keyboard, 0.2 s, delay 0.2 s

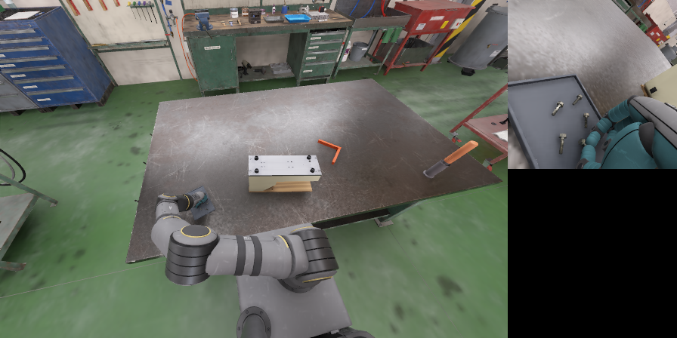R -242 729 336, 1 100 0, 63 0 78, 0, tips 15 32 90, 17 44 91, 5 36 60. Base. Camera 1489, 0 80 59, 100 0 0

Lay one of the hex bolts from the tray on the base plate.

> r11 middle 0 0 -1
